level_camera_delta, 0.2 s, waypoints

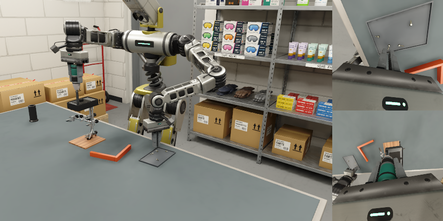R -375 278 1180, -1 100 -1, -88 -1 47, 34. L -32 560 1149, 0 100 0, -85 0 -52, 7. Base. Camera 595, 1 33 94, 100 -2 0

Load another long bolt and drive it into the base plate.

R499499499500500500466 L500500499500500500501
